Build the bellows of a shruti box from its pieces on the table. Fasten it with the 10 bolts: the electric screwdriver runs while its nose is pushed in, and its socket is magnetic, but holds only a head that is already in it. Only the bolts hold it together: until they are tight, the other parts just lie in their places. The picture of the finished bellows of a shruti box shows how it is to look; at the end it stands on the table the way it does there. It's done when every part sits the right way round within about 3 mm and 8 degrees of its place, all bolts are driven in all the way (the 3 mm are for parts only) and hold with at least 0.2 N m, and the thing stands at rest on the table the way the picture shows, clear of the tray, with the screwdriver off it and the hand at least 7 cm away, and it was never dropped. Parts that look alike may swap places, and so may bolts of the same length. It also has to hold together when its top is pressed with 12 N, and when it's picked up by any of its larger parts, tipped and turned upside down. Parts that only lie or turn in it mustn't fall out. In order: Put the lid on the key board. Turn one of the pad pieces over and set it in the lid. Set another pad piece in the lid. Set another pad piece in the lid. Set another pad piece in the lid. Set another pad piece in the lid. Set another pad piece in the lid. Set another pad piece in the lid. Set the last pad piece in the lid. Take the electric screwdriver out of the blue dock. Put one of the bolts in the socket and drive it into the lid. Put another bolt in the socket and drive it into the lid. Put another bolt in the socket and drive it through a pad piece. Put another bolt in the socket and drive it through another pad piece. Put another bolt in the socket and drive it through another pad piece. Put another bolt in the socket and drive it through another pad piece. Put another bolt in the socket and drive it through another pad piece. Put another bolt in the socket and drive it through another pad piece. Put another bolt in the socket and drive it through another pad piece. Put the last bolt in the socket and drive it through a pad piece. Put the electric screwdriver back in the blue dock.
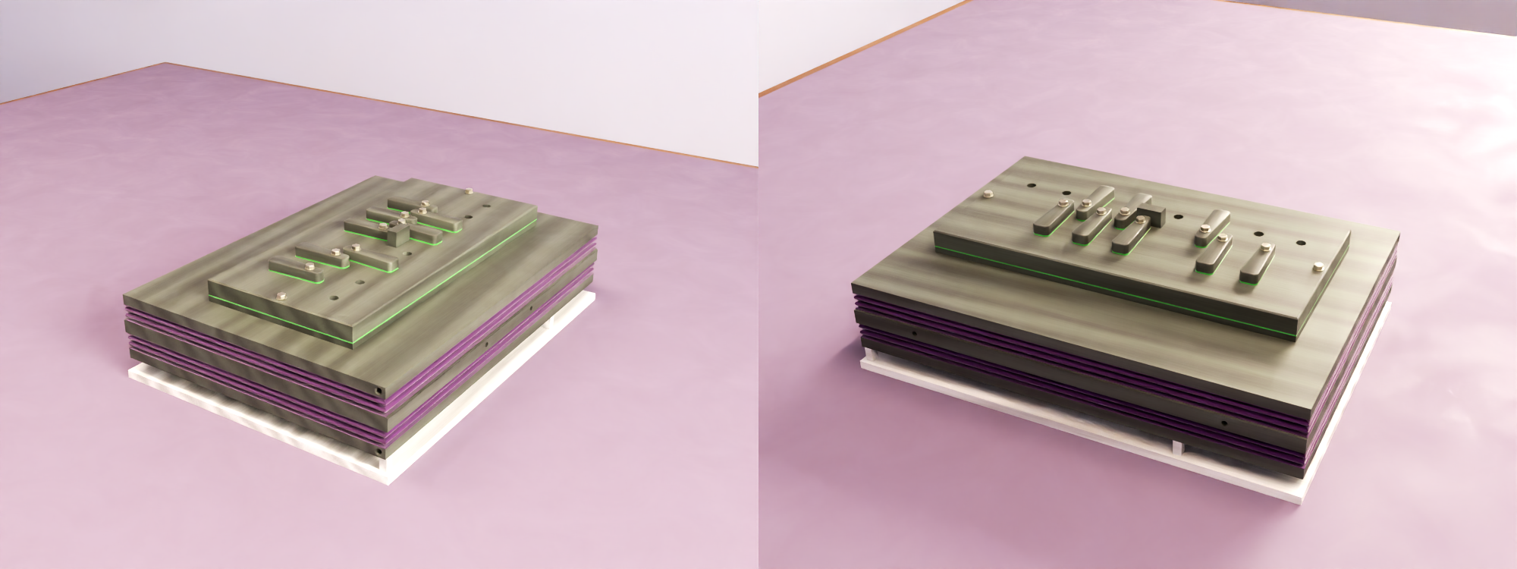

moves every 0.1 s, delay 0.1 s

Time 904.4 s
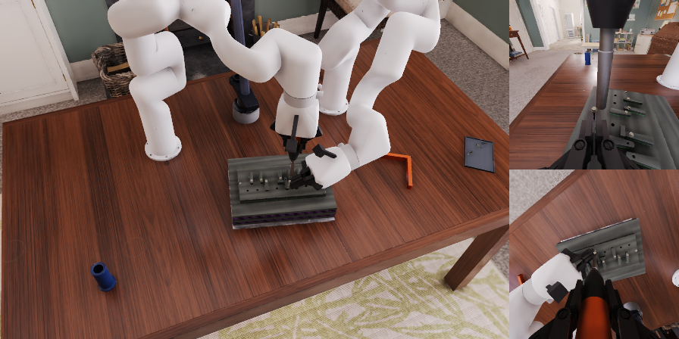C550 R523701439500600499402501519029e430635493 L525740438410525465464500593002e593646528

R498502495
R499503496
R499504497
R500504499
R500502500
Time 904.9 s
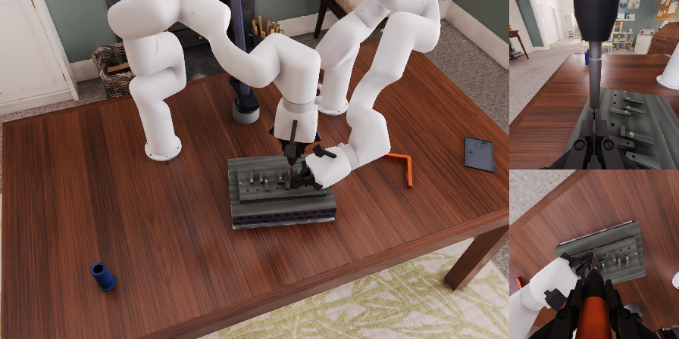C550 R522703436500600499402500519029e430635492 L525740438410525465464500593002e593646528

R500501500
R500501500
R500501500
R500501500
R500501500
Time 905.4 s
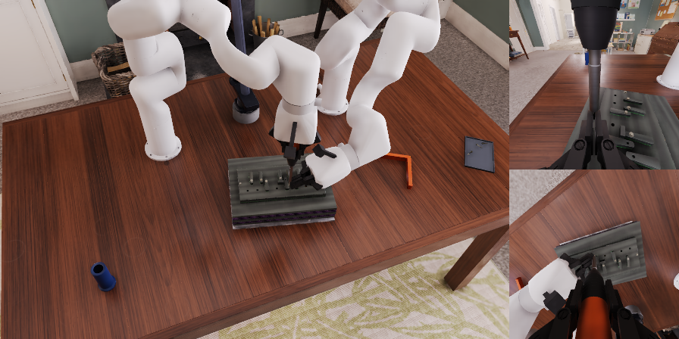C550 R522704436501600499402501519029e430635492 L525740438410526465464500593002e593646528

R500501500 L500499500
hold
R500499500 L500499500
hold
hold
hold
L500500500
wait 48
R500500500500502500500
R500500500500509500500
R500500500500509500500
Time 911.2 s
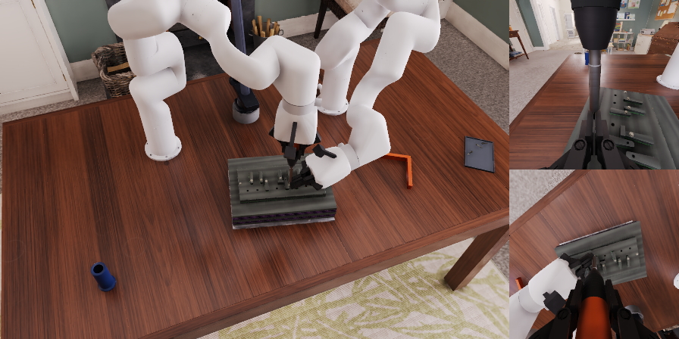C550 R522704436500600499402501519029e430635492 L525740438410525465464500593002e593646528

R500500500500493500500
R500500500500474500500
R500500500500464500500
R500500500500461500500
R500499500500461500500
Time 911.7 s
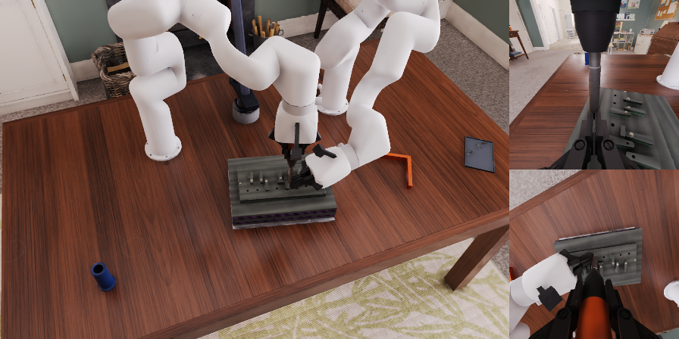C550 R522705436500600499400500497029e430635492 L525740438410525465464500593002e593646528

R500499500500462500500
R500499500500461500500
R500499500500461500500
R500499500500461500500
R500499500500467500500
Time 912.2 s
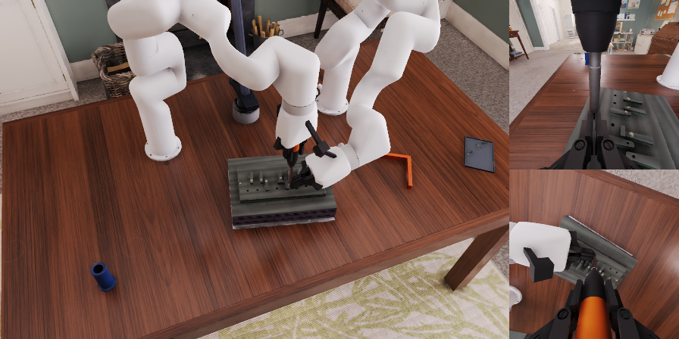C550 R522705437501600500426500433029e430635492 L525740438410525465464500593002e593646528

R500500500500485500500
R500500500500500500500
R500501500500508500500
R500500500500507500500
R500499500500504500500
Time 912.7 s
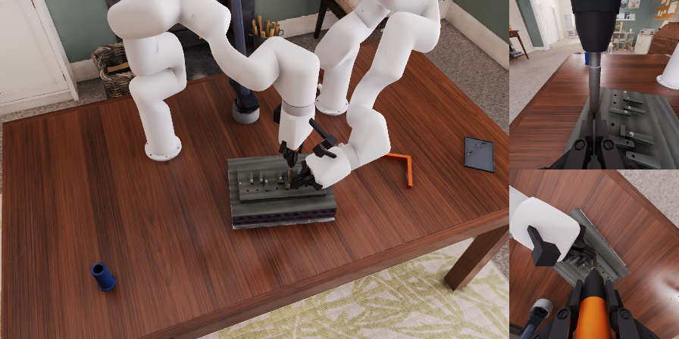C550 R522705437501600500443501418029e430635492 L525740438410526465464500593002e593646528

hold
hold
R500499500
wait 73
L500500500500500500514
L500500500500500500510
hold
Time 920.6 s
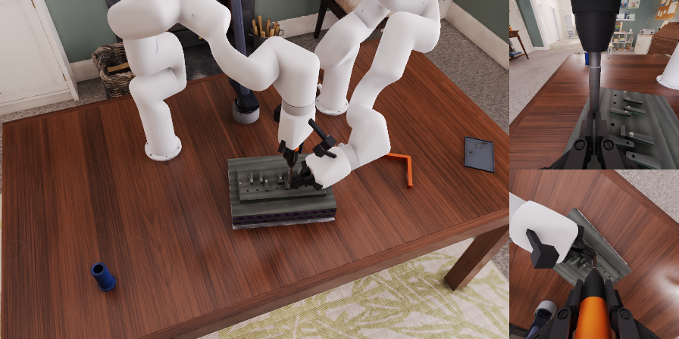C550 R522705437501600500440500420029e430635492 L525740438410525465464500593002e593646528

hold
hold
hold
L501500500
L503500500
L509500502500500499500
